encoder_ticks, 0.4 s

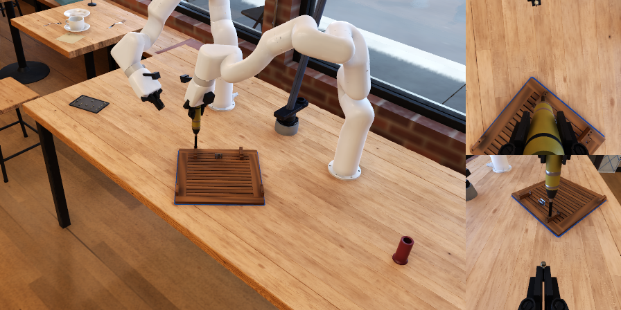R joints -37 8 7 133 40 79 -148, 404 -357 133, -7 79 -61, 100 9 0, 2. L joints 43 15 8 106 11 49 129, 407 -137 203, -3 -26 -96, -100 9 0, 33. Camera 1456 942 1137, -61 -52 -60, -68 73 6
1625,2136,2128,3562,2505,2941,370,2,2532,2222,2141,3249,2178,2608,3511,33

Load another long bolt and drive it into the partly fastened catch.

1625,2136,2128,3563,2505,2941,370,0,2531,2212,2141,3225,2175,2643,3518,0
